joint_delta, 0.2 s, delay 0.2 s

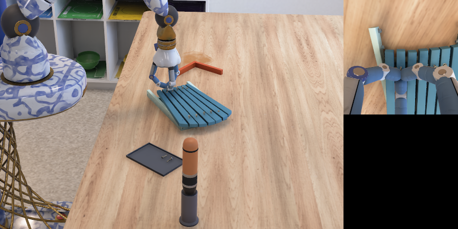R joints -25 41 -5 108 6 32 20, 478 159 52, 0 0 -100, 100 -7 0, 0, tips 0 -7 133, 7 4 132, -7 4 133. Torso joints 529. Base. Camera 632 -1567 903, -7 87 -48, 100 8 0

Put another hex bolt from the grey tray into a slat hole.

R500504501501501495500500t500506496i493496495m508496493 B500500500
